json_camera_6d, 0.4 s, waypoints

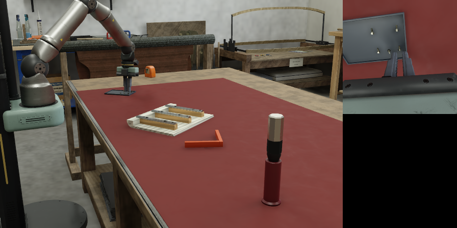R -237 -132 2162, -3 99 16, 94 8 -34, 10. Base. Camera 496, -2 -96 -28
{"arm": {"position": [-0.237, -0.132, 2.162], "rotation": [0.348, -0.145, 0.926, 0.937, 0.082, -0.339], "gripper": 0.010}, "base": [0.000, 0.000, 0.000]}

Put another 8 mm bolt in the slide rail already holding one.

{"arm": {"position": [-0.239, -0.124, 2.165], "rotation": [0.407, -0.139, 0.903, 0.913, 0.099, -0.396], "gripper": 0.010}, "base": [0.000, 0.000, 0.000]}
